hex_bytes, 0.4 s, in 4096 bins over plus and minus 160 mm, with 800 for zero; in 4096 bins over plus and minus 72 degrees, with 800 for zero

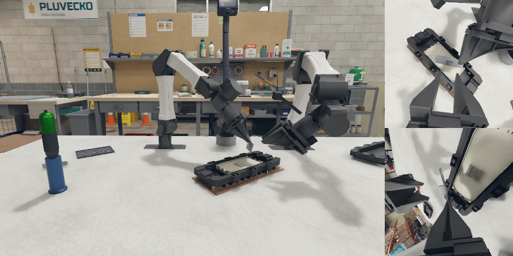R 195 205 693, 65 72 -23, -67 69 28, 1. L 235 182 645, -67 69 28, 34 -4 94, 32. Camera 312, 0 22 98, 100 0 0

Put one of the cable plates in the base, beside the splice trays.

7FC801801800800800FFF8177DF8348097FC809982
